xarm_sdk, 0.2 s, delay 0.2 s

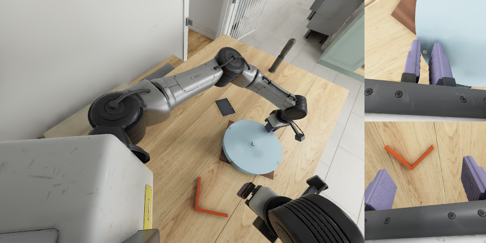R 362 38 274, 13 11 -98, 64 -77 0, 94. L 628 346 67, 0 -1 -100, -99 -14 0, 16. Base. Camera 165 66 686, 4 49 -87, 100 -8 0
right.set_servo_cartesian([362.4, 38.1, 274.0, -180.0, -10.1, 40.0])
right.set_gripper_position(850)
left.set_servo_cartesian([628.2, 345.9, 67.2, -179.9, -0.5, -82.1])
left.set_gripper_position(140)
base.move(0.0, 0.0, 0.0)

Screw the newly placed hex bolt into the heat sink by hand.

right.set_servo_cartesian([362.2, 38.1, 273.8, -180.0, -10.1, 40.0])
left.set_servo_cartesian([628.6, 345.2, 67.0, -180.0, -0.5, -55.9])
